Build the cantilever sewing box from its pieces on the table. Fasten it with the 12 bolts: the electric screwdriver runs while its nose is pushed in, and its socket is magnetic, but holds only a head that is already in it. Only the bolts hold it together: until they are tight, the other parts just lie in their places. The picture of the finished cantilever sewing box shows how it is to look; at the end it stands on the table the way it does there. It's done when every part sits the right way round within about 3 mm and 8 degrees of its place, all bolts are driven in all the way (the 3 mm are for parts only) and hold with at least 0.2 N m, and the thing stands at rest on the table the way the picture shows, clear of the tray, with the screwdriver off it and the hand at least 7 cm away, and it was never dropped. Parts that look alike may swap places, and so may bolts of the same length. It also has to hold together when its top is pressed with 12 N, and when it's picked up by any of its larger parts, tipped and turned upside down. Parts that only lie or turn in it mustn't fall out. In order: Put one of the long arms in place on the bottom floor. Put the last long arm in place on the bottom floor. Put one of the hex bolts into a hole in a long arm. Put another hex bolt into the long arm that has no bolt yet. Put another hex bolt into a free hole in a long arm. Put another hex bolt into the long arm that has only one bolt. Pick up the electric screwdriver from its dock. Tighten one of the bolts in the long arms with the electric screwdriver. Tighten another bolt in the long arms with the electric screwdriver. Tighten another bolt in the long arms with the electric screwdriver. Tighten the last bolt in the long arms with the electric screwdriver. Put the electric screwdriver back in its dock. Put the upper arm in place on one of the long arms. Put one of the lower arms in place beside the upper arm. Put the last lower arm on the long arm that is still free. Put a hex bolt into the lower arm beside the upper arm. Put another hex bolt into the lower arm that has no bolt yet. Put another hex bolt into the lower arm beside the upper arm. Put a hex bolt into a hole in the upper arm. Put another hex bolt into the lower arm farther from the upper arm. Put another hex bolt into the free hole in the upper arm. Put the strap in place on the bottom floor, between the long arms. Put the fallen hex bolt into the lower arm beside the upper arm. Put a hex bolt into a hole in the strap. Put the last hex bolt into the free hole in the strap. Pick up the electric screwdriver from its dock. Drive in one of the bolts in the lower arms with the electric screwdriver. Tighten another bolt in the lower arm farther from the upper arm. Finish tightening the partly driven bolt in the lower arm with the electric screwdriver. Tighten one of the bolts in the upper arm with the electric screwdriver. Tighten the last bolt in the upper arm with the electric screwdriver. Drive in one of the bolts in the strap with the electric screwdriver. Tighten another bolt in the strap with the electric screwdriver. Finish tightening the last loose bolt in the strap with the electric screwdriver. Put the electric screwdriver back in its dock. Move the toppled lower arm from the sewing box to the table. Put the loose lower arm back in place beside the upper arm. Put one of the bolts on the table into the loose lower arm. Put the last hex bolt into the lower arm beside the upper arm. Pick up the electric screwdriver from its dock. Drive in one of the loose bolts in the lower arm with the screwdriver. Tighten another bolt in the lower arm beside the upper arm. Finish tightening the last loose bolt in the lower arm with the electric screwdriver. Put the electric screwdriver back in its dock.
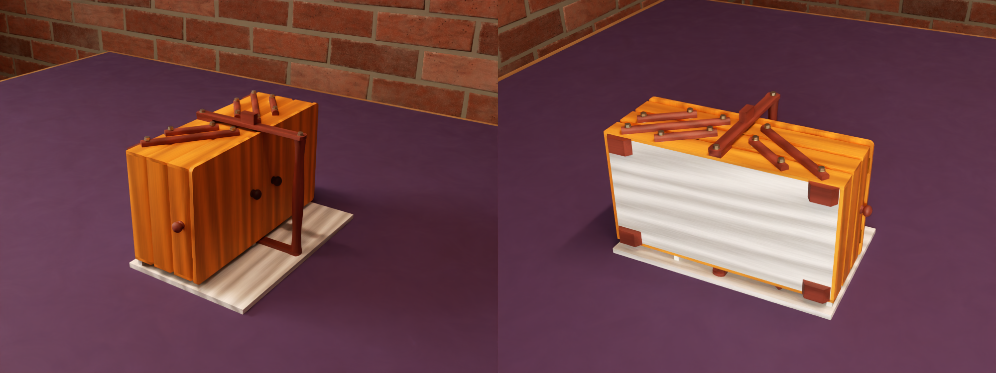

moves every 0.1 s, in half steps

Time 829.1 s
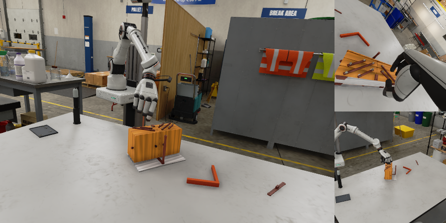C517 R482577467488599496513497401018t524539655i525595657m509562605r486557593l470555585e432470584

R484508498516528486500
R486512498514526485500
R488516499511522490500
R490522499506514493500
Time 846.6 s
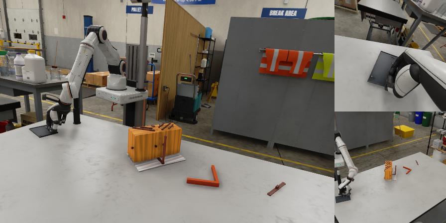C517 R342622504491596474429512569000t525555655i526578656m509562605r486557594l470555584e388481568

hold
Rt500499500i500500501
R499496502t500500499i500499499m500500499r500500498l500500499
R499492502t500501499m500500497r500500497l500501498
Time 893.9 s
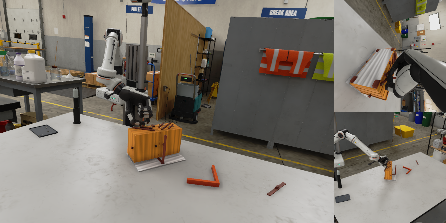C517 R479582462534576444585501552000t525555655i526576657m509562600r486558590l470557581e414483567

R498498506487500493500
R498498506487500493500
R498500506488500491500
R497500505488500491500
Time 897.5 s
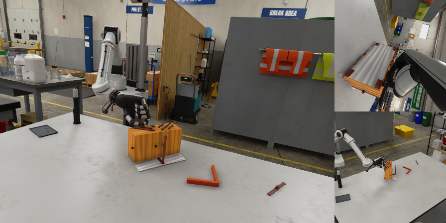C517 R478583464547543423585501552000t524555654i526576657m509562600r486558590l470557581e410479569

hold
Rt500499500i500501500
hold
Rt500497500i500502500
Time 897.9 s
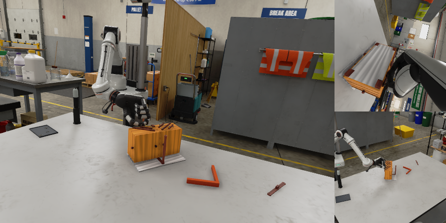C517 R478583464547543423585501552000t524555654i526577657m509562600r486558590l470557581e410479569

Ri500503500
Rm500500501r500500501l500500501
Ri499502500m500500503r500499502l500499502
Rm500500504r500499503l500499503
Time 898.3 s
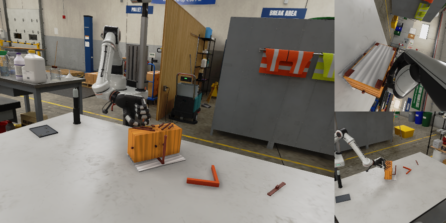C517 R478583464547543423585501552000t524553654i526580657m509561602r486557591l470556582e410479569

R498494506
R498494508m500500502r500500502l500500502
R496494507
R496494507
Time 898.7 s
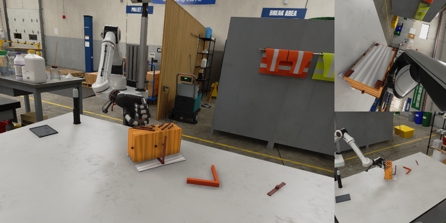C517 R477582465547543423585501552000t524552654i526581657m509561605r486557593l470556584e410479569

R496492509
R496492509m500501501
R499490504511500505500
R503486497523500514500
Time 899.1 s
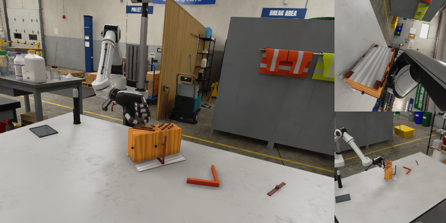C517 R477581466546549426585500553000t524552654i526581657m509562605r486557594l470556584e410477570

R504484493530500520500
R505484495534500521500
R505484495534500519500
R504484493532502521500
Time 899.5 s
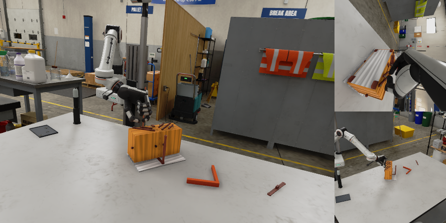C517 R477579465537572441585500553000t524552654i526581657m509562606r486557594l470556584e412477570

R504488493532502521500
R505486495532500519500
R505488495532500519500
R506488493532502521500
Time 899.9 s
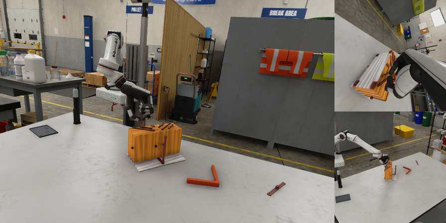C517 R478578464524589461585500553000t524552654i526581657m509562606r486557594l470556584e416486565

R506490493532502521500
R506504502534502519500
R502498499522502512500
R501492498
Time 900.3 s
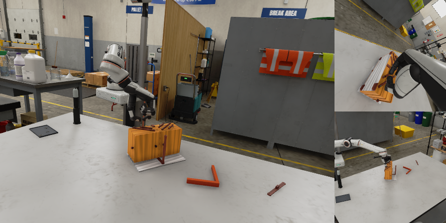C517 R478578464513597479585500552000t524552654i526581657m509562606r486557594l470556584e420506556

hold
R501498504
hold
hold
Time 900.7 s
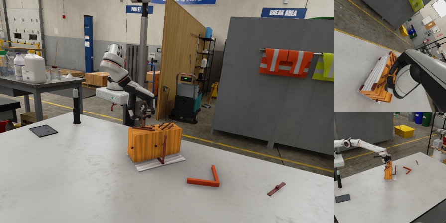C517 R478577464513597478585500552000t524552654i526581657m509562606r486557594l470556584e420507556

hold
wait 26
R494496500t500504500i501495500
R480490497503506497500t500505500
R462486494504512491500i501495500
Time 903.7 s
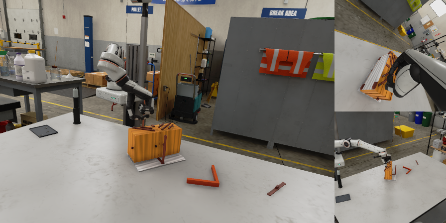C517 R476576463514597479587498549000t524556654i527577657m509562606r486557594l470556584e419507556

R444488492505516487500t500504500i500497500
R436492492508522484500t500500499i500498499
R430494490509526482500t500501499i500497498m500500496r500500497l500500497
R428494490509528480500t500502499m500499495r500500496l501500496
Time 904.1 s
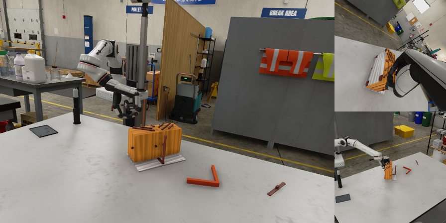C517 R464575461522596482592486536000t524557654i526575657m509562605r486557593l470556584e410500557

R430496490507530479500r500500496
R436498492507530481500m500500496r500501496l500501497
R442498493505530481500m500501497
R444500492505532481500m500501497r499501497l500501498
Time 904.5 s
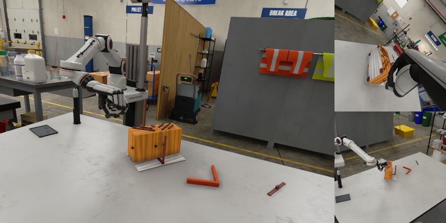C517 R449574457534592480594468510000t524557654i526575656m509562598r486558587l470557579e399493559

R446498492505532483500
R448498495503532482500
R450498495502532484500
R450498493504532485500
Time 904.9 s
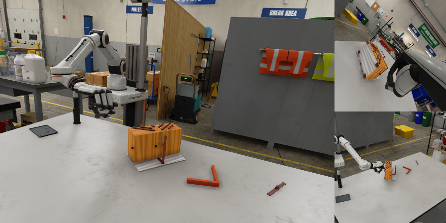C517 R438574455540588474588455485000t524557654i526575656m509562597r485558586l470557578e393487563

R452500496504534485500
R453504498504534486500
R455504499503534488500
R453506496503534488500
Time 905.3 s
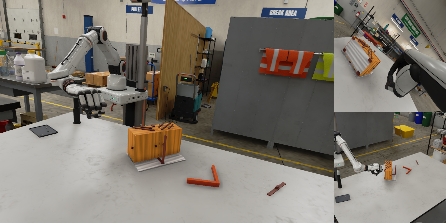C517 R427575453542584465576447462000t524557654i526575656m509562597r485558586l470557578e388482567

R453506496503534490500
R455508499503534490500
R456508501504536491500
R456512503506536493500
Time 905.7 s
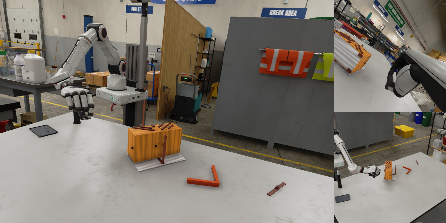C517 R417577452538582458558443442000t524557654i526575656m509562597r485558586l470557578e386477571

R454516503506536493500
R453518504506536493500
R455518507506536493500
R459518508507536496500
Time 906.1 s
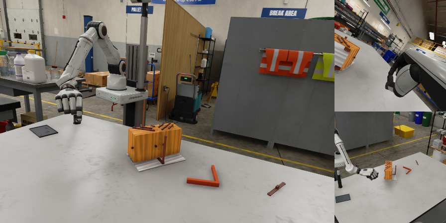C517 R406582452531582452536444426000t524557654i526575656m509562597r485558586l470557578e386474574

R459522508507536496500
R460522510507536496500
R457524514509536496500
R459522516509536496500
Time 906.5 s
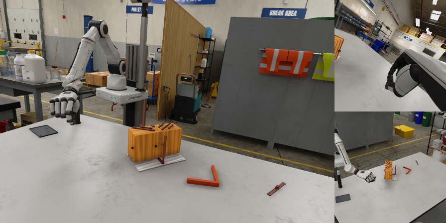C517 R397587454522584451515447416000t524557654i526575656m509562597r485558586l470557578e387472576

R459522516509534496500
R459522516509534496500
R461522517509536496500
R462522519510536494500
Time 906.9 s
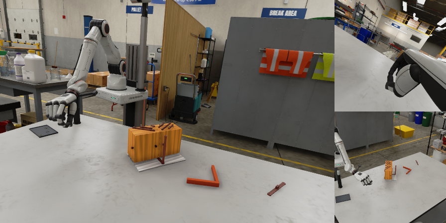C517 R386594458513587453486455412000t524557654i526575656m509562597r485558586l470557578e389470577

R462522519510536494500
R462522519510536494500
R462520519510536494500
R463516517508536494500
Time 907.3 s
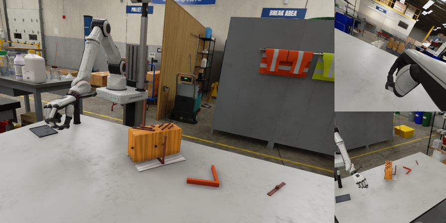C517 R377599462506590457460463416000t524557654i526575656m509562597r485558586l470557578e391470577

R460514519508536494500
R458514520508536494500
R459512522508536494500
R459514522506536493500
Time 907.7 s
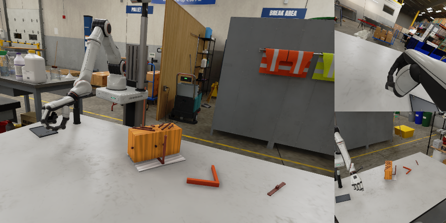C517 R367603467502592461436471429000t524557654i526575656m509562597r485558586l470557578e392470577

R457512522506536493500
R454514525506536493500
R456514528506536491500
R457516530506536491500
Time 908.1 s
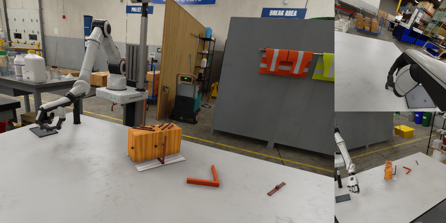C517 R357607474499594465417480448000t524557654i526575656m509562597r485558586l470557578e392471576

R459516533506534491500
R458516535506534491500
R454514534506536491500
R454514536506536491500
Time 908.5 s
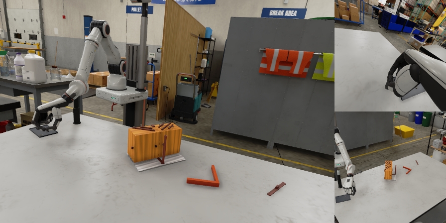C517 R349611481498595469406488468000t524557654i526575656m509562597r485558586l470557578e390472575

R457514538507534489500
R460516541507534489500
R463518540507532489500
R468520535506528491500
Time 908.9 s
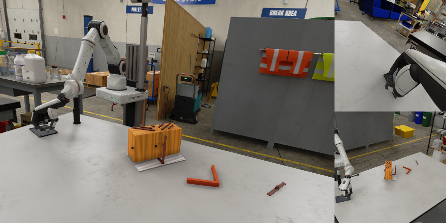C517 R340616491500597474400499495000t524557654i526575656m509562597r485558586l470557578e387473575

R476518529506522493500
R484514521503514495500
R491506510502506499500
hold
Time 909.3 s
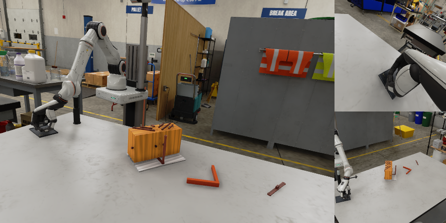C517 R337619494501597476400502504000t524557654i526575656m509562597r485558586l470557578e385475574

hold
hold
hold
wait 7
R500498492496500501500
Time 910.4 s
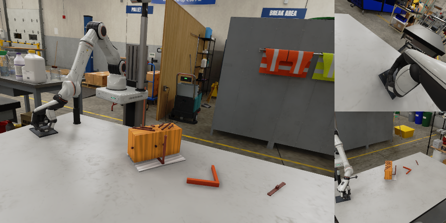C517 R337619494501597476400502504000t524557654i526575656m509562597r485558586l470557578e385475574

R499498481491500502500
R499500473486502505500
R499500471484502506500
R500504477484502504500
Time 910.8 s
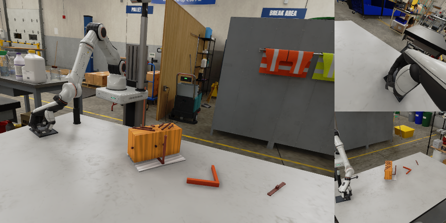C517 R337619488498595468400499504000t524557654i526575656m509562597r485558586l470557578e386477572

R500508485489502501500
R500508492494500500500
R499506496
R499502502
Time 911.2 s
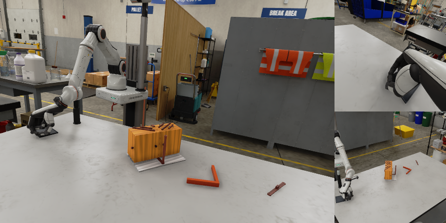C517 R337621485497593463400499505000t524557654i526575656m509562597r485558586l470557578e386479570

R498500506
R500498508
R499498510
R501498511
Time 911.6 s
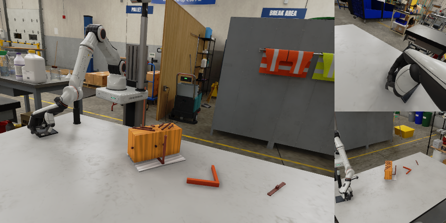C517 R337621486497593463400498505000t524557654i526575656m509562597r485558586l470557578e385479570

R499498512
R499498510
R499498510
R501498511
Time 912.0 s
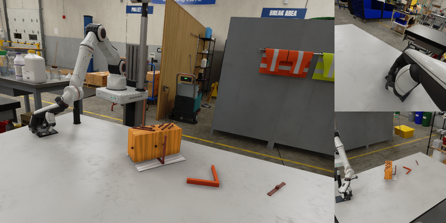C517 R337621488497593463400498505000t524557654i526575656m509562597r485558586l470557578e385478571

R501498513
R499498510
R499498510
R499498510
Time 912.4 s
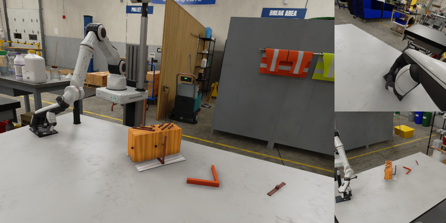C517 R337621490497593463400498505000t524557654i526575656m509562597r485558586l470557578e385477571

R499496512
R500488516t500500499i500499499m500500501r500500501l500500501
R501478519t500498500i500502500m500500503r500500503l500499502
R502478525t500496500i499505500m499501505r501498505
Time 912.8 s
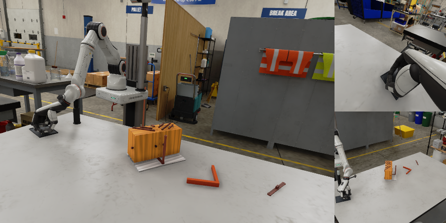C517 R337620492497593463400498505000t524557654i526575656m509562598r486558587l470557579e386475574

R501486529i499505500m499501505r501498505l500500502
R501494521m500500503r500499504l500500502
R500496508m500500502l500500502
Rm500499502r500501502l500500502
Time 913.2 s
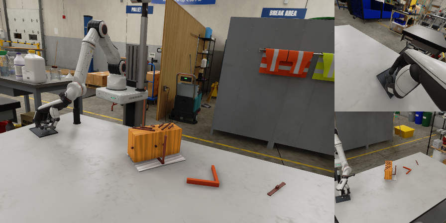C517 R337617497497593463400498505000t524553654i526580656m509563604r486557593l469556582e386472576

Rl500500502
Rm500499502
Rl501499502
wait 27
R499496496499496502500
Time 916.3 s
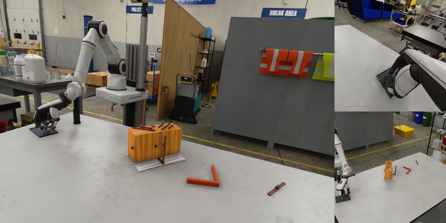C517 R337617497497593463400498505000t524553654i526581656m509562606r486557594l470555585e386472576

R498488483499488504500
R495480470500478508500
R495474462499470510500
R496474458499466510500
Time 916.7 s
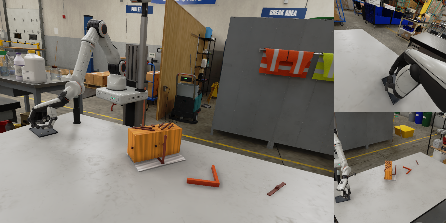C517 R337613489498593463401492486000t524553654i526581656m509562606r486557594l470555585e385472577

R496474460497464510500
R497476464497464512500
R500478469499464512500
R501480473499464510500
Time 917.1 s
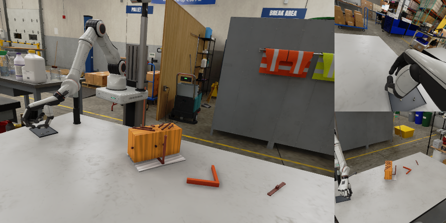C517 R336609481500593463410484460000t524553654i526581656m509562606r486557594l470555585e382471578

R500482477497464510500
R501484482499464510500
R500488485499464510500
R501490490500464508500
